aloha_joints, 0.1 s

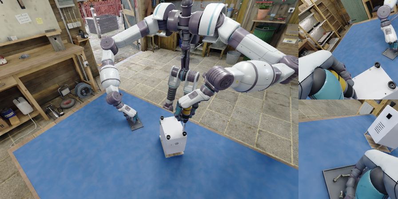R joints 78 38 -109 82 -61 43 99, 594 -118 2, 1 -4 -100, -24 97 -4, 0, tips 25 50 133, 28 67 135, 9 54 89. L joints 42 68 -36 117 75 -61 -2, 585 307 303, 1 0 -100, -76 65 -1, 27, tips 21 -33 153, 33 -78 154, 9 -82 154. Torso joints 564. Base. Camera 1087 480 843, -60 -49 -64, -60 80 -5
[0.738, 1.181, -0.626, 2.041, 1.307, -1.069, -0.040, 0.23, 0.021, -0.033, 0.153, 0.033, -0.078, 0.154, 0.009, -0.082, 0.154, 1.364, 0.662, -1.900, 1.429, -1.068, 0.756, 1.725, 0.00, 0.025, 0.050, 0.133, 0.028, 0.067, 0.135, 0.009, 0.054, 0.089, 0.564, 0.000, 0.000, 0.000]

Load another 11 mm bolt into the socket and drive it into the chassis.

[0.737, 1.179, -0.629, 2.039, 1.304, -1.069, -0.042, 0.10, 0.024, -0.065, 0.142, 0.031, -0.064, 0.150, 0.009, -0.064, 0.147, 1.365, 0.661, -1.901, 1.427, -1.070, 0.756, 1.725, 0.00, 0.025, 0.054, 0.131, 0.029, 0.063, 0.133, 0.009, 0.054, 0.085, 0.564, 0.000, 0.000, 0.000]
